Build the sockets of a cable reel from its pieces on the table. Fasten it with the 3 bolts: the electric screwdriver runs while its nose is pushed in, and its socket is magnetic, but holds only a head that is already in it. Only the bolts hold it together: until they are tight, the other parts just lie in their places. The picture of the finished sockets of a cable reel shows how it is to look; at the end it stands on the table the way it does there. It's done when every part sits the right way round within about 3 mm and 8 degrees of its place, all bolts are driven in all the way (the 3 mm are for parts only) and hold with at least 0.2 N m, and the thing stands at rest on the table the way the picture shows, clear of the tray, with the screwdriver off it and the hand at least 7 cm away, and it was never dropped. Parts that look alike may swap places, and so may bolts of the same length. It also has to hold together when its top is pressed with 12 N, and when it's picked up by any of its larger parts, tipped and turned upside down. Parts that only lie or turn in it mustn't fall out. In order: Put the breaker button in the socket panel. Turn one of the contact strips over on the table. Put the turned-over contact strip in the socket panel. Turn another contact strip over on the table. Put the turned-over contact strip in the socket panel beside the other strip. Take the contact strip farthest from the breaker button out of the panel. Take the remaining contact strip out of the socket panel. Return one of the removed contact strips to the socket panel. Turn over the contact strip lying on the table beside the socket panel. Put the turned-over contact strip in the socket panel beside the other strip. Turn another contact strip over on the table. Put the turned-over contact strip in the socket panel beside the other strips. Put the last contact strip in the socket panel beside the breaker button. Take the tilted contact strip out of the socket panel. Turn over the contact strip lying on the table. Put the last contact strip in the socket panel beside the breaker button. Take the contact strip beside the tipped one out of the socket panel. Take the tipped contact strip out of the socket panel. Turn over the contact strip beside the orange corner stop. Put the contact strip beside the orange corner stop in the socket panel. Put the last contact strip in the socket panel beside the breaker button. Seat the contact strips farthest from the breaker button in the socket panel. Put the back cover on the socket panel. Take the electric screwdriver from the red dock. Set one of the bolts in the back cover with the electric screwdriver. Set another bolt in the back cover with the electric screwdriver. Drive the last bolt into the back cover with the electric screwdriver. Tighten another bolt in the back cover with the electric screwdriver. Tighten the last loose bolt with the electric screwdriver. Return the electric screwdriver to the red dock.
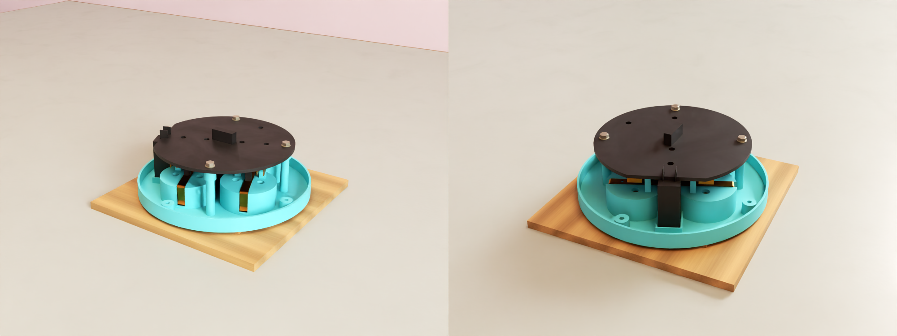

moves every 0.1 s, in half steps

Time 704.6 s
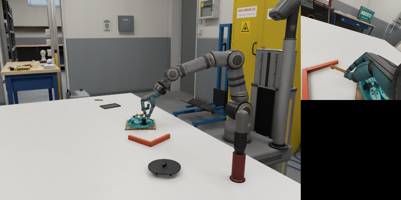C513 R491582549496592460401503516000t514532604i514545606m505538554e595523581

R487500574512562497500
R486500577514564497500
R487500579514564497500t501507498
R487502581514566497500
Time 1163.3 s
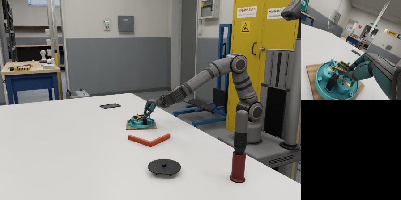C513 R490592581452587508450465579000t513532605i514546606m505537555e596527574

R497500499506508493500
R498500501505512496500
R500500500503516497500
R500500500504516498500
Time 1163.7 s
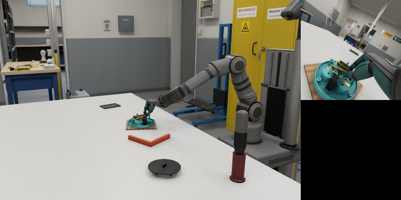C513 R490592581456588514454464581000t513532605i514546606m505537555e594528573

R499502498502516499500
R499502498501516497500
R499500498496516495500
R500500500490514491500
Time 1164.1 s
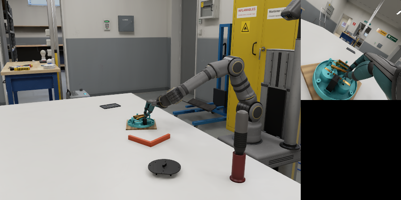C513 R490592581458589518461464585000t513532605i514546606m505537555e591530571

R499500503483510490500
R497500503475508486500
R496500506472508485500
R496500506474510483500
